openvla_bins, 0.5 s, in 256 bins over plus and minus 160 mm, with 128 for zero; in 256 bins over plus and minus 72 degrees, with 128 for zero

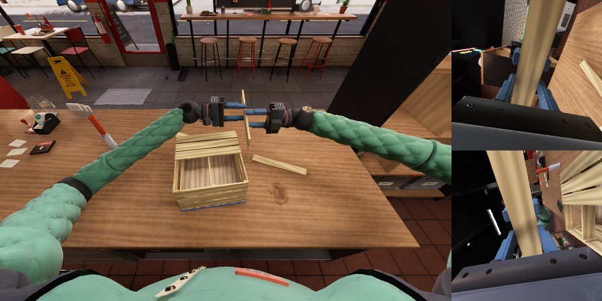R 84 -118 604, -100 0 0, 0 66 75, 45. L 65 -149 631, 100 0 0, 0 66 75, 45. Base. Head 0 48. Camera 1519, 0 -66 -75

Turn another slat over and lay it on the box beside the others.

128 128 128 128 128 128 136 128 128 128 128 128 128 81 128 128 128 128 128
